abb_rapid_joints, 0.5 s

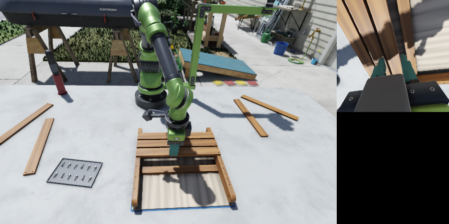R joints 7 33 23 97 -31 71 -86, 409 79 83, -14 0 -99, 99 -7 -14, 38. Camera 838 10 551, -80 8 -60, 7 100 5
MoveAbsJ [6.7,32.9,22.5,96.7,-31.5,71.3,-86.2], vmax, fine, tool0;
g_MoveTo 37.9;

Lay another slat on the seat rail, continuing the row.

MoveAbsJ [18.7,30.0,17.2,98.6,-27.1,69.1,-86.8], vmax, fine, tool0;
g_MoveTo 44.2;
